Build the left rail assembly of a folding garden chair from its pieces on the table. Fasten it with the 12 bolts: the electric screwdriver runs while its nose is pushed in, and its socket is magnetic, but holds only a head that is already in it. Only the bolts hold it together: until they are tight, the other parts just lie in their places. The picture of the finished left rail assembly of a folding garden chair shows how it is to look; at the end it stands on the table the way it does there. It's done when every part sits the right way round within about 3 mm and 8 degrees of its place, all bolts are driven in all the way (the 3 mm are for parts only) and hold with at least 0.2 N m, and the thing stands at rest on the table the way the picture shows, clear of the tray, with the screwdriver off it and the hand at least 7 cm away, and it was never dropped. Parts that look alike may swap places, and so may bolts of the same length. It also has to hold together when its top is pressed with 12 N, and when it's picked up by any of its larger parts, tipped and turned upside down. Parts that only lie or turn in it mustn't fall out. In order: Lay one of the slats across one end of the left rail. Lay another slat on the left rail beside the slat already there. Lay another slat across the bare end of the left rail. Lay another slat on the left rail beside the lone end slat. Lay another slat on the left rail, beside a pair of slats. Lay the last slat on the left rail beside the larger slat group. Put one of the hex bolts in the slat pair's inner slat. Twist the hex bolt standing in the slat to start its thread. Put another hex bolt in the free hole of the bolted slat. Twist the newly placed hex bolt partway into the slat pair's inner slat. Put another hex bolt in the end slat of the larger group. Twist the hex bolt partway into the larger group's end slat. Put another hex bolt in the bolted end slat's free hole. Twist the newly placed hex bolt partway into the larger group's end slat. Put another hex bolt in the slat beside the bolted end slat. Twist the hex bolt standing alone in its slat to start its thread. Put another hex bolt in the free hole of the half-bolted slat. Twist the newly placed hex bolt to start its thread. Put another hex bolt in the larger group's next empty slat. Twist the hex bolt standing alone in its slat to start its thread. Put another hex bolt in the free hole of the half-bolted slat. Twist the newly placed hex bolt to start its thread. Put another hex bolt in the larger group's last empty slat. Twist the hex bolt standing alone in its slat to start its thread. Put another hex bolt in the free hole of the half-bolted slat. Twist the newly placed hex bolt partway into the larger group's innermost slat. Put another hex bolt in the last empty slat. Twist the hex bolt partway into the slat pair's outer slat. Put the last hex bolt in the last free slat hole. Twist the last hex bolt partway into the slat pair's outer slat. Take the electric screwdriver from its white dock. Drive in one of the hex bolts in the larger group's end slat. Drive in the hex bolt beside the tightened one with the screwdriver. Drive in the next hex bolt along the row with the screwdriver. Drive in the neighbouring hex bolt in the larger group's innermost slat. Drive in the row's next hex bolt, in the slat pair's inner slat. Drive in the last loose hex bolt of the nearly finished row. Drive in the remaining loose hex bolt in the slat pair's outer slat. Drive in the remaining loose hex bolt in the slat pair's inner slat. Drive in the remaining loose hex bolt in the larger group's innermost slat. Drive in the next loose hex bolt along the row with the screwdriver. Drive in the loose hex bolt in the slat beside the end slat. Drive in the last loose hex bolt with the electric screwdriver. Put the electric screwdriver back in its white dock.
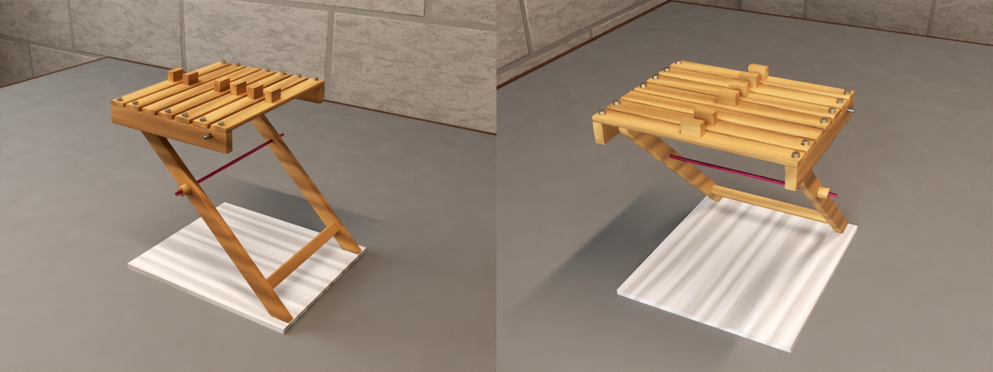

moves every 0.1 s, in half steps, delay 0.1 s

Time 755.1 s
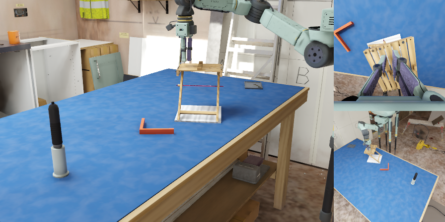C518 R521570650501600499541500591015e602525682

R568500570500502500500
R572496574
R570494578500502500500
R570500580500504498500
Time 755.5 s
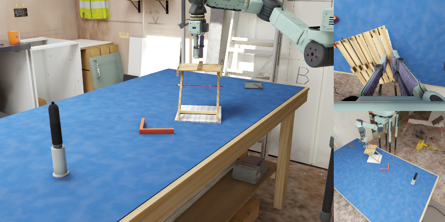C518 R538570668501600500542500591011e622524694

R568508580
R568518578
R564528572
R566536574500502498500
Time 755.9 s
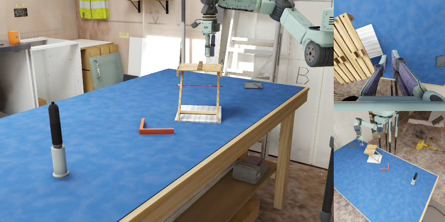C518 R552573684501600500543500590011e639526701

R564540574
R562540570500502500500
R564546570500502500500
R564546568
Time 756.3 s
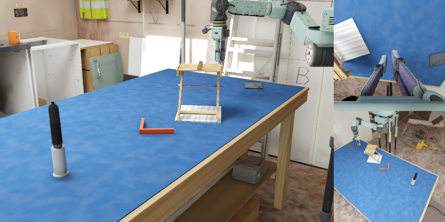C518 R564581697501600499545500589011e651530705

R566544568500502500500
R568540568
R570540568500502500500
R568540566502502498500
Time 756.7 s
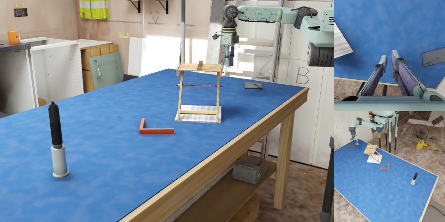C518 R580591713500600499546501589011e670538706

R566544568502504498500e556532498
R564546568
R566546568500502500500
R564542566
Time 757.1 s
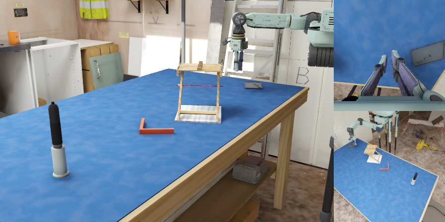C518 R594601727501600499548500588011e681544705

R566542568500502500500
R566544570
R566546568502502500500
R566546570502502500500
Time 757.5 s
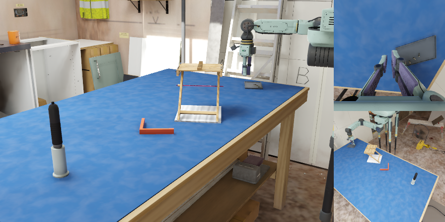C518 R608610741501600499549500587011e690550704

R566546570
R562542566502502500500
R556536556
R546528548502502500500
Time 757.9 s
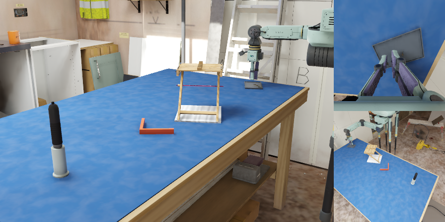C518 R621619755500600500550500587011e694555702

R532520534
R518512520
R510504510
R504502504
